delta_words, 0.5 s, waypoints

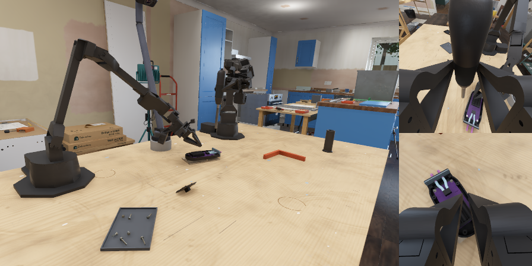R 7 264 912, 71 70 -5, -6 -1 -100, 8. L 80 39 889, -64 37 -67, -73 -5 68, 32. Camera 337, 1 23 97, 100 -4 0

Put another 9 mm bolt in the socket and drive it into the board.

R right 25 up 8 near 98 tipnear 2 cw 14 tipleft 4 open 1 L right 20 up 28 near 46 tipaway 1 ccw 6 tipleft 1 close 5
